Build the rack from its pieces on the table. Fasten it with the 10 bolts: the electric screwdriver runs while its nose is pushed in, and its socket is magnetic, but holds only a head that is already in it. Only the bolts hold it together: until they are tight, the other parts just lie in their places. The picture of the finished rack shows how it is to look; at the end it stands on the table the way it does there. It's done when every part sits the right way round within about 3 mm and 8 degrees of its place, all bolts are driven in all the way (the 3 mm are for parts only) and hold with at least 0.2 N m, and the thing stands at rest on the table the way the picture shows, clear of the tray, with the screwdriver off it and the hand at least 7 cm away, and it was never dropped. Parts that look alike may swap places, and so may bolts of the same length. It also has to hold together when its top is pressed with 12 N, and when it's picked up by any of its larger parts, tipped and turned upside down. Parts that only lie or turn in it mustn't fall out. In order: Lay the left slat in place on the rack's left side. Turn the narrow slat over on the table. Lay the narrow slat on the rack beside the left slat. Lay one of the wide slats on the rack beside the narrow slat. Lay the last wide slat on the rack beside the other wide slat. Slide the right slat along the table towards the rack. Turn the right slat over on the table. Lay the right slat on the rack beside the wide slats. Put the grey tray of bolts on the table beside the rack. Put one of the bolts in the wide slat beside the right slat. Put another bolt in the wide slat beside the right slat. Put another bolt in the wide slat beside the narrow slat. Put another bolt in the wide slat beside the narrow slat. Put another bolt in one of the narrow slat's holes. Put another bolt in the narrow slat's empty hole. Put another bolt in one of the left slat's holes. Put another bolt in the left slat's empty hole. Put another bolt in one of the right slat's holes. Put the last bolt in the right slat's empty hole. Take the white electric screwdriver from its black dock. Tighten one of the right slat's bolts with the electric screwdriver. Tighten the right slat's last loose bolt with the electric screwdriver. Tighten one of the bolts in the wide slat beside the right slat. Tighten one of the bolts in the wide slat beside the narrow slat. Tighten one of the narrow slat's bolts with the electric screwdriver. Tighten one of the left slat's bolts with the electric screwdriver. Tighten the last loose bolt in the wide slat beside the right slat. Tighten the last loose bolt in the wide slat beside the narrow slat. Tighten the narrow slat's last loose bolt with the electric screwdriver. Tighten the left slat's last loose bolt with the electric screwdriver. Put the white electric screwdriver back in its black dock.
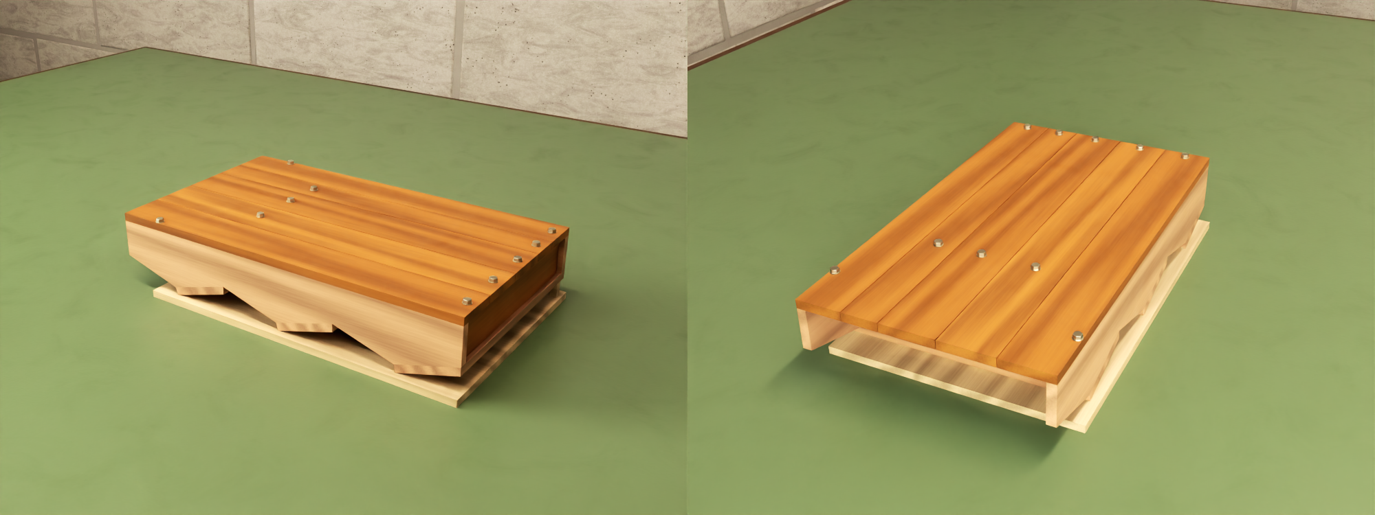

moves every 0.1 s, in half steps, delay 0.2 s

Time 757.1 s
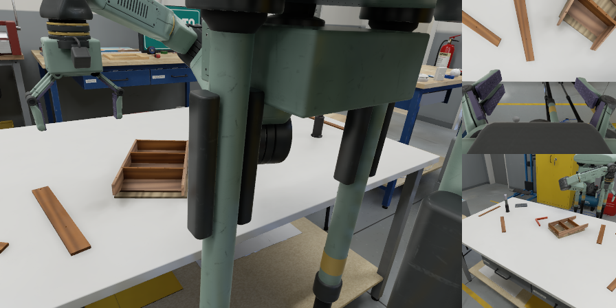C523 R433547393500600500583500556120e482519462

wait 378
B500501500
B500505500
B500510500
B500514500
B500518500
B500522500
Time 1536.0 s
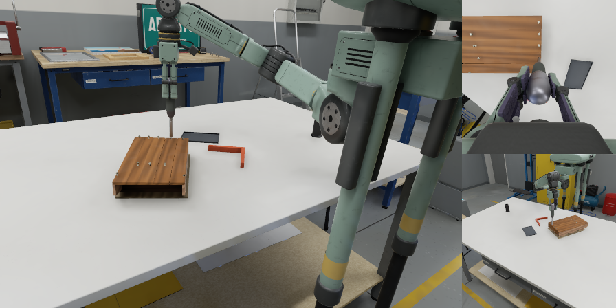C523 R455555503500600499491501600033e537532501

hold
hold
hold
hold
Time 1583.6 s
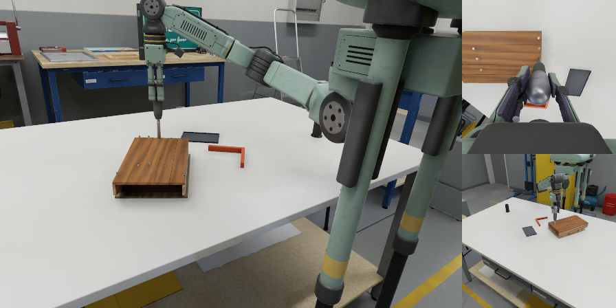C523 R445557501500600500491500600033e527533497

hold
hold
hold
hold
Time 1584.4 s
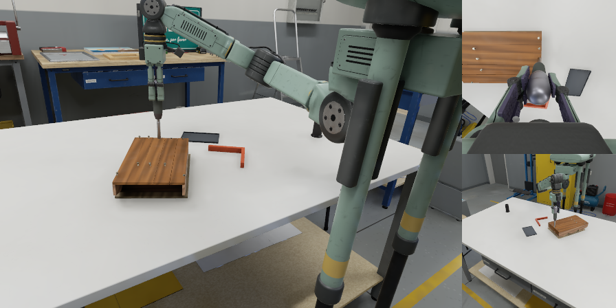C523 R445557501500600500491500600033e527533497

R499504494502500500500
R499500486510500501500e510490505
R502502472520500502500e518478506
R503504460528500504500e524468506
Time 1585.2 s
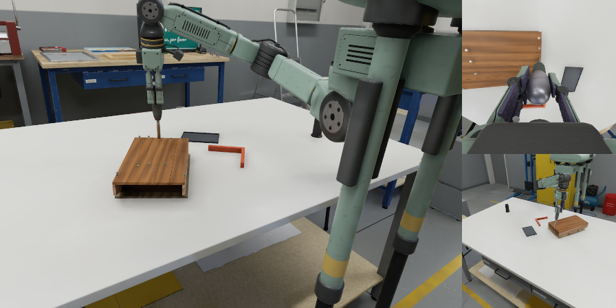C523 R445558492498597524492476597033e531524497

R500506472520500504500e499454486
R501496484e501466488
R498482498496500502500
R495472508492500499500
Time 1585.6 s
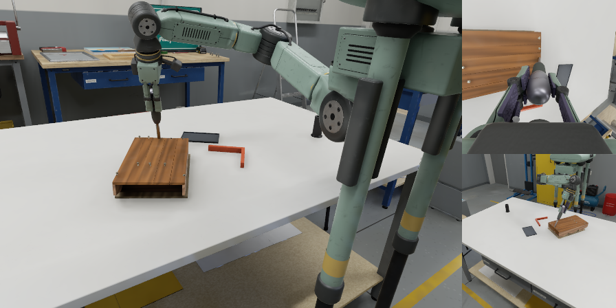C523 R446560485497591542492458590033e530514494

R484468523482500498500
R475470538474500498500
R470476548468500497500e480508494
R466480547468500497500
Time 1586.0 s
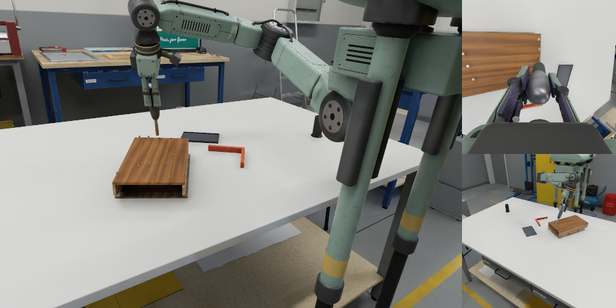C523 R444554488497595532492468594033e529515494

R466484543468500497500
R471494538468500499500
R477506528476500500500
R488516519488500499500
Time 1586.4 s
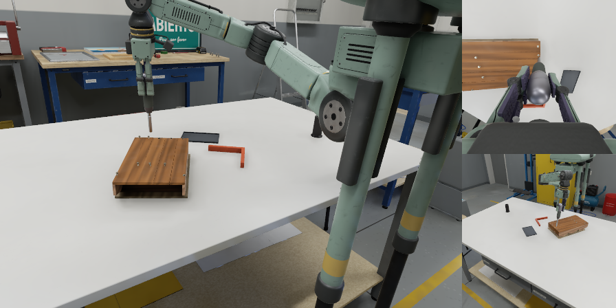C523 R437551497500600508491492599033e522518491

R495512508498500500500
R498504502
hold
hold
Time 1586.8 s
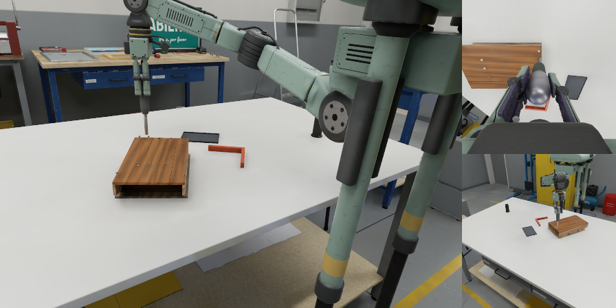C523 R434554501500600499492501600033e519520490

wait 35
R502498500
R508500501
R510502501
R508504501
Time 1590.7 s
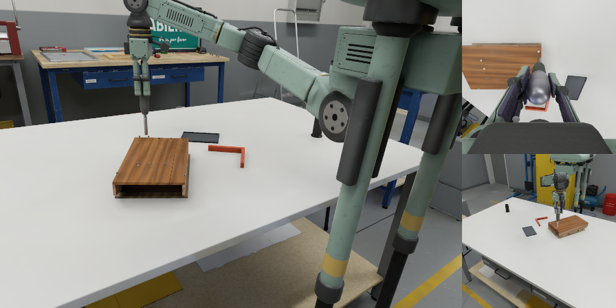C523 R435554500500600499492501600033e520520490

R506504501
R502504500
R502504500
R502506500
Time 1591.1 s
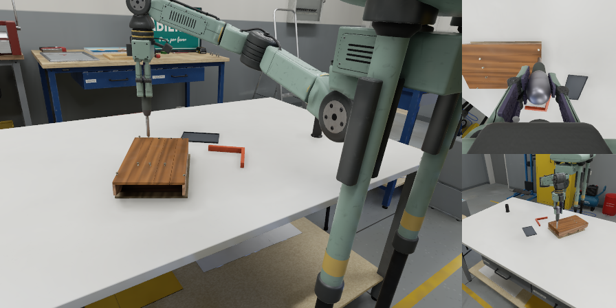C523 R436555501500600499492501600033e522521492

R502508500
hold
hold
hold
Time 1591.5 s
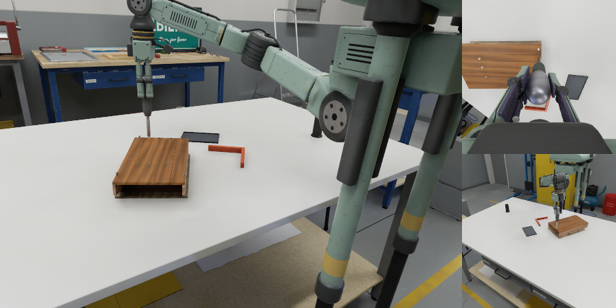C523 R436555501500600500492500600033e522521492

hold
R500504500
R500502500
hold
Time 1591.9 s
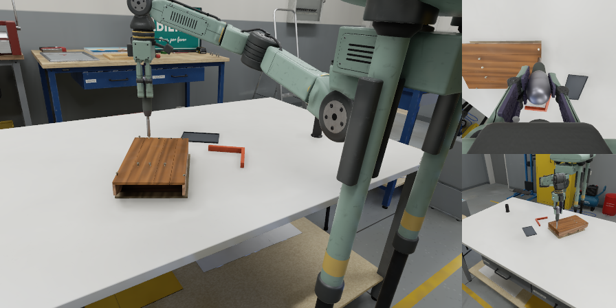C523 R436555501500600500492500600033e522521492

hold
hold
hold
Re470580497
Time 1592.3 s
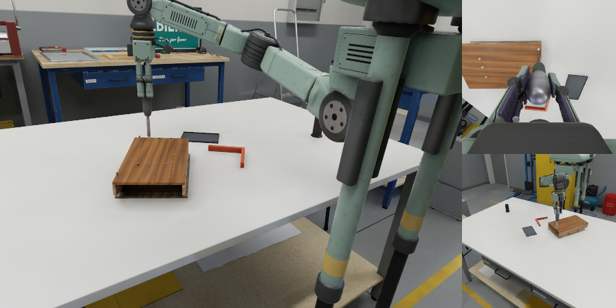C523 R436555501500600500492500600033e522521492

hold
hold
hold
hold
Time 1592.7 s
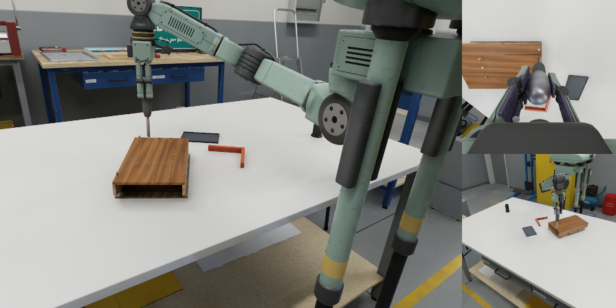C523 R436555501500600499492501600033e518531491

hold
hold
hold
hold
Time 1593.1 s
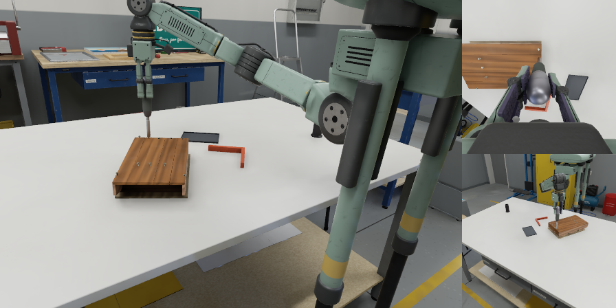C523 R436555501500600499492501600033e518531492

hold
hold
hold
hold
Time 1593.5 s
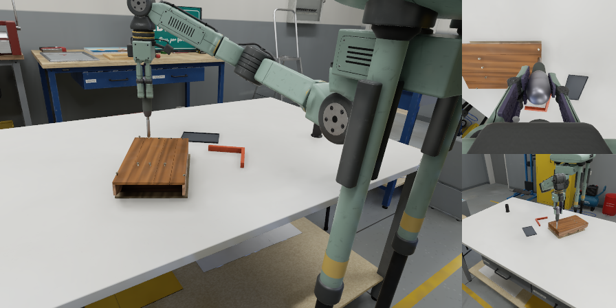C523 R436555501500600499492501600033e518531492

hold
hold
hold
hold
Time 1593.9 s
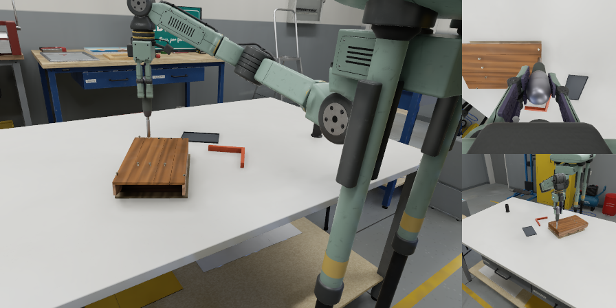C523 R436555501500600499492501600033e518531492

hold
hold
hold
hold
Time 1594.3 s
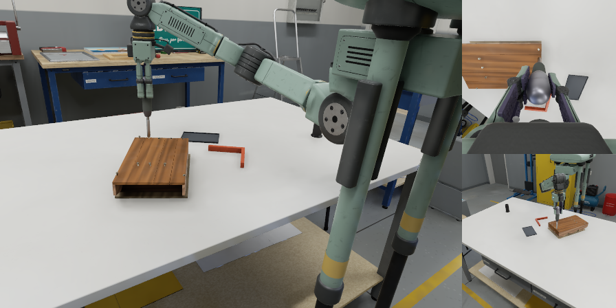C523 R436555501500600499492501600033e518531492

hold
hold
hold
hold
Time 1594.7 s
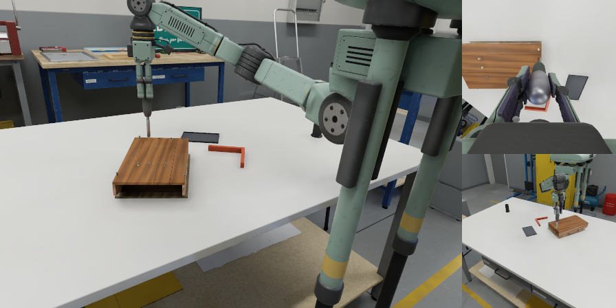C523 R436555501500600499492501600033e518531492

hold
hold
hold
hold
